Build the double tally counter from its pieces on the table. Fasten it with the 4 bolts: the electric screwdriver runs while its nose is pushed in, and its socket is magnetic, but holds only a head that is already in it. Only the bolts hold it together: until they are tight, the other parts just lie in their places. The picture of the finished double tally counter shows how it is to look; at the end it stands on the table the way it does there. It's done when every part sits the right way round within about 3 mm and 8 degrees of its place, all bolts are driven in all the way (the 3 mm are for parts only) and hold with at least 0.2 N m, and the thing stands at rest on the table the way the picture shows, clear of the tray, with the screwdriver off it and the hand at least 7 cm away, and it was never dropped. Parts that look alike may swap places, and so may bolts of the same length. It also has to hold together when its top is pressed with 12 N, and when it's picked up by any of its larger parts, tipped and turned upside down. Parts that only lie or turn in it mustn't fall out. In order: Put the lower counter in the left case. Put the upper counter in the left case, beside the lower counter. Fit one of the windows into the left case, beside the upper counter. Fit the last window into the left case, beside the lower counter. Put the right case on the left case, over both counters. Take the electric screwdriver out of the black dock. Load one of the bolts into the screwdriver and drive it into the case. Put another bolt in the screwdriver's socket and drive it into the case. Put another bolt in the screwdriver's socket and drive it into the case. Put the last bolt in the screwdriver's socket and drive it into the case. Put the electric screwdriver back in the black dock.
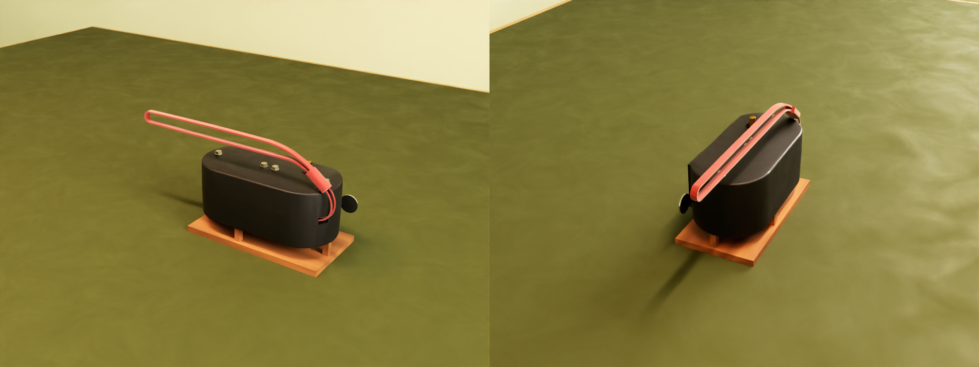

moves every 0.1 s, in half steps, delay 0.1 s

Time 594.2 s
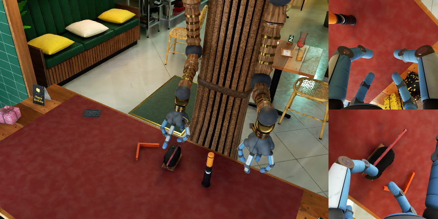C536 R521779566487595473408498538040t500470663i645500658m500530663r355500658e549698688 L613752499500600500563500578076t500548678i547500678m500453679r453500678e632698600

B501444499
B502441499
B502443499
B501449499
B501457499
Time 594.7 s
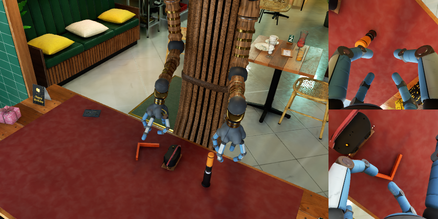C536 R493779582487595472408499539040t500470663i645500658m500530663r355500658e522698702 L583751514500600499563500577076t500548678i547500678m500453679r453500678e606698615

B501468499
B501482499
hold
hold
hold
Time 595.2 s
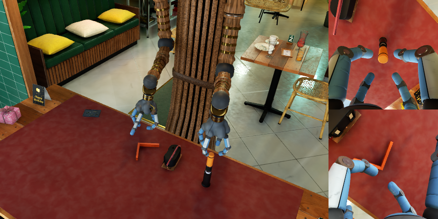C536 R479779589488595472408499539040t500470663i645500658m500530663r355500658e509698709 L570751521501600499564500577076t500548678i547500678m500453679r453500678e592698621

hold
hold
hold
hold
hold
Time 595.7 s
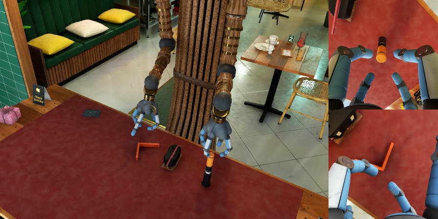C536 R480779588487595473408499539040t500470663i645500658m500530663r355500658e509698709 L571751520500600500564500577076t500548678i547500678m500453679r453500678e593698621

hold
hold
hold
hold
hold
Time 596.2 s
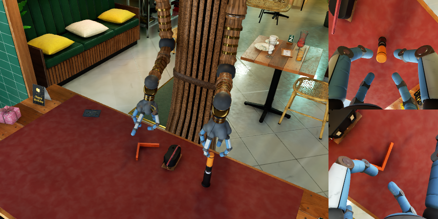C536 R480779588487595473408499539040t500470663i645500658m500530663r355500658e509698709 L571751520500600500564500577076t500548678i547500678m500453679r453500678e593698621

hold
hold
hold
hold
hold
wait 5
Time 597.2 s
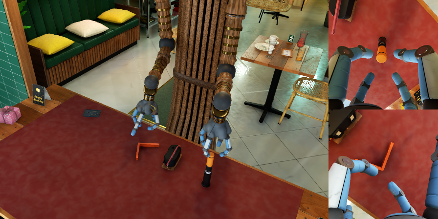C536 R480779588487595473408499539040t500470663i645500658m500530663r355500658e509698709 L571751520500600500564500577076t500548678i547500678m500453679r453500678e593698621

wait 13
L499500503
L499510503
L499524505
L495540508
L491546508500502500500
L492538507
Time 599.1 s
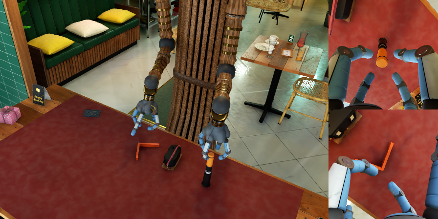C536 R480779588487595473408499539040t500470663i645500658m500530663r355500658e509698709 L570758521500600500564500577076t500548678i547500678m500452679r453500678e593698622

L496524505
L499510503
hold
hold
hold
hold
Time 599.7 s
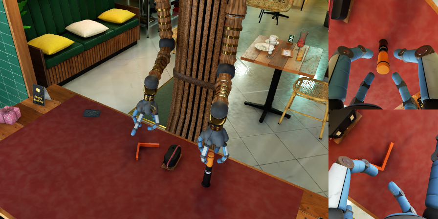C536 R480779588487595473408499539040t500470663i645500658m500530663r355500658e509698709 L570763521500600500564500577076t500548678i547500678m500452679r453500678e593698623

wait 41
R498500504t500503500m500497500 L498500504
R491502508500502500500t500502499m500497498 L499506505
R481506516t500506496i498500502m500490494r505500504 L499514505
R468510528501504497500t500511493i494500505m500483489r508500506 L499528503
R452514540502508496500t500511493i490500508m500483489r508500506 L500542500
R432516554505512497500t500511494i491500507m500485491r508500506 L500556500
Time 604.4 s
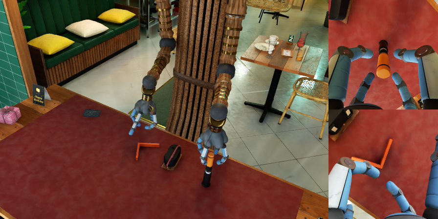C536 R476781592487596473409499541023t500477659i643500660m500520657r359500661e511698711 L569767521500600500564500577076t500548678i547500678m500452679r453500678e593698623

R421518566507512496500t500507498i492500506m500491497r508500506 L498564501
R414520570506514494500t500506499i492500505m500494499r508500505 L498560501
R411518569504514495500t500506499i492500505m500494499r508500505 L499548503
R414516570505514497500t500507498i492500505m500493497r508500505 L499534503
R415514569507514496500t500507497i492500505m500491496r508500505 L501522502
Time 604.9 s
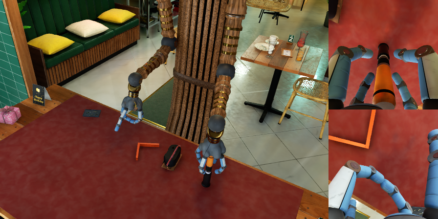C536 R455786608489597479414501551000t500489655i629500670m500505651r371500670e513698713 L569783521500600501564499577076t500548678i547500678m500452679r453500678e592698621

R418514570507514496500t500508496i493500504m500490494r509500504 L501516502
R419516571507514496500t500509495i496500502m500489493r509500504 L501512502t500498500i498500500m500502500r502500500
R418516570507514496500t500510494m500488491r506500503 Lt500496500i496500500m500505500r504500500
R417514568507512496500t500509494i498500500m500487491
R415516565507512496500t500508495i498500501m500488492 Lt500496500i496500500m500505500r504500500
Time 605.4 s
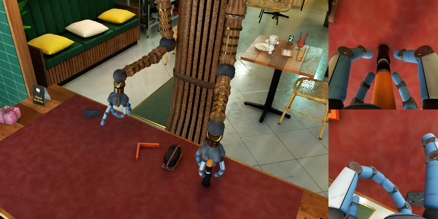C536 R432791628491599486422502562000t500491657i621500675m500506655r383500676e510698710 L569788521500600500564500577072t500546678i546500678m500454679r454500678e592697621

R412518564507514496500t500507496i497500501m500490494 Lt500496500i496500500m500505500r504500500
R412516567506514494500t500496505i527500482m500507507r470500481 L500500500t500496500i496500500m500505500r504500500
R413514568504514495500t500496504 Lt500496500i496500500m500505500r504500500
R415518565505514497500m500507505 Lt500496500i496500500m500505500r504500500
R419522563507514496500 Lt500496500i496500500m500505500r504500500
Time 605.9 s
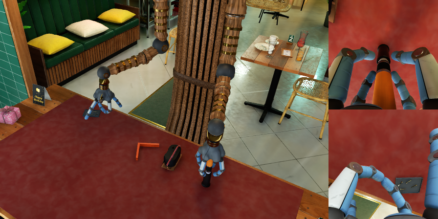C536 R408795646495599491430503571001t500489662i639500664m500509661r361500664e498700705 L569788521500600500564500577059t500540678i540500678m500462679r460500678e592697621

R419520563507514496500 Lt500496500i496500500m500505500r504500500
R418518565507514496500r499500499 Lt500496500i496500500m500505500r504500500
R418516565507512496500 Lt500496500i496500500m500505500r504500500
R422518560505512497500 Lt500496500i496500500m500505500r504500500
R442530544504510500500 Lt500496500i496500500m500505500r504500500
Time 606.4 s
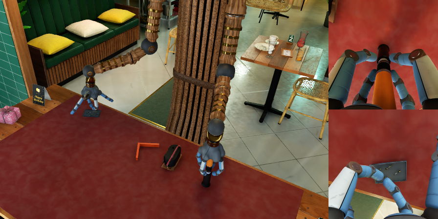C536 R385802663499600497440502580006t500487663i646500658m500513663r355500659e479699699 L569788521500600500564500577045t500533678i534500678m500469679r466500678e592697621

R466542525 Lt500496500i496500500m500505500r504500500
R487538510503502501500r498500498 Lt500496500i496500500m500505500r504500500
R501524502 Lt500496500i496500500m500505500r504500500
R504510500 Lt500496500i496500500m500505499r504500500
R504502500 Lt500496500i496500500m500506499r504500500
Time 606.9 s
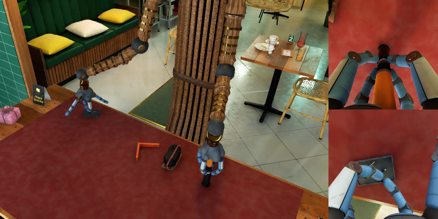C536 R376811670501600500444501583006t500487663i646500658m500513663r356500659e467697696 L569788521500600500564500577032t500527678i528500679m500476679r472500679e592697621

Lt500501500i496500500m500501499r505500500
Li495500500r505500500
Li495500500m500500499r500499500
Lt500493497i492500495m500511495r509500495
Lt500483492i478500487m500525487r523500487
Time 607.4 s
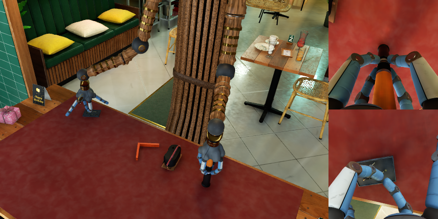C536 R376811670500600500444500583006t500487663i646500658m500513663r356500659e467697696 L569788521500600500564500577031t500527679i524500680m500476679r475500679e592697621

Lt500475486i466500476m500536476r535500477
Lt500475485i465500475m500537474r536500475
hold
Li466500476
hold
hold
hold
hold
hold
Lr535501476
Li466499477
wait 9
Lt500475485
hold
hold
Li467499477m499537474
hold
hold
hold
